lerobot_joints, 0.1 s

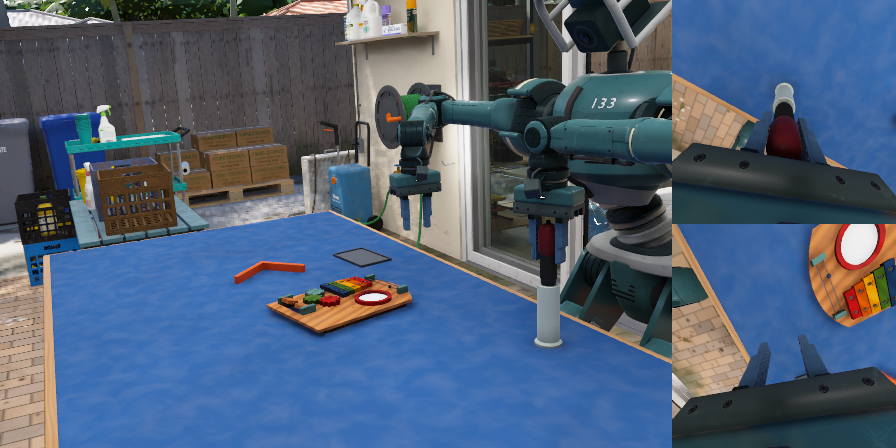R joints 105 78 -109 132 -91 85 -32, 327 -302 141, 0 0 -100, 100 -9 0, 40. L joints 95 45 -92 133 -86 89 108, 313 137 167, 0 1 -100, 34 -94 -1, 34. Torso joints 347. Base. Camera 1084 1050 520, -37 -90 -23, -92 39 -7
{"right_j1.pos": 104.8, "right_j2.pos": 78.1, "right_j3.pos": -108.7, "right_j4.pos": 131.5, "right_j5.pos": -90.6, "right_j6.pos": 84.7, "right_j7.pos": -31.9, "right_grip.pos": 36, "left_j1.pos": 95.2, "left_j2.pos": 45.1, "left_j3.pos": -92.3, "left_j4.pos": 132.9, "left_j5.pos": -86.3, "left_j6.pos": 88.9, "left_j7.pos": 107.7, "left_grip.pos": 31, "t1.pos": 346.8, "forward.pos": 0.0, "left.pos": 0.0, "turn_left.pos": 0.0}

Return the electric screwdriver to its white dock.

{"right_j1.pos": 104.9, "right_j2.pos": 78.1, "right_j3.pos": -108.7, "right_j4.pos": 131.5, "right_j5.pos": -90.5, "right_j6.pos": 84.7, "right_j7.pos": -31.9, "right_grip.pos": 36, "left_j1.pos": 94.9, "left_j2.pos": 45.3, "left_j3.pos": -92.4, "left_j4.pos": 133.1, "left_j5.pos": -86.7, "left_j6.pos": 88.3, "left_j7.pos": 107.6, "left_grip.pos": 48, "t1.pos": 346.7, "forward.pos": 0.0, "left.pos": 0.0, "turn_left.pos": 0.0}
